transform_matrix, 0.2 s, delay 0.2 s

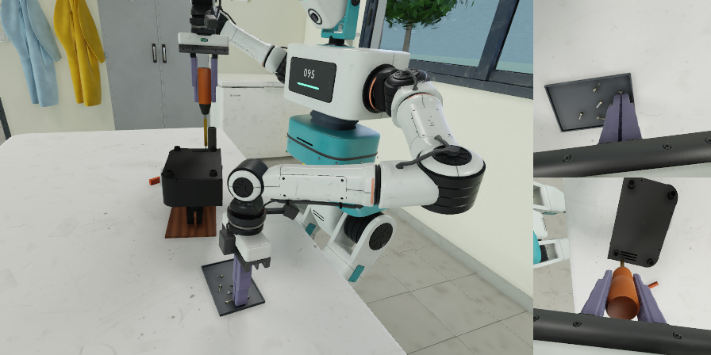R 387 -160 1085, 0 0 -100, 97 -26 0, 36. L 468 288 775, 4 0 -100, 7 100 0, 2. Base. Camera 676 717 1257, -46 -79 -41, -88 48 6
right matrix: 0.258 0.966 -0.002 0.387 0.966 -0.258 0.004 -0.160 0.004 -0.003 -1.000 1.085; gripper: 0.036
left matrix: -0.997 0.068 0.035 0.468 0.068 0.998 0.000 0.288 -0.035 0.002 -0.999 0.775; gripper: 0.002
base: 0.000 0.000 0.000

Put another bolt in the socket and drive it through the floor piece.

right matrix: 0.258 0.966 -0.005 0.388 0.966 -0.258 0.002 -0.159 0.001 -0.005 -1.000 1.085; gripper: 0.000
left matrix: -0.997 0.068 0.037 0.468 0.068 0.998 -0.001 0.288 -0.037 0.002 -0.999 0.779; gripper: 0.000
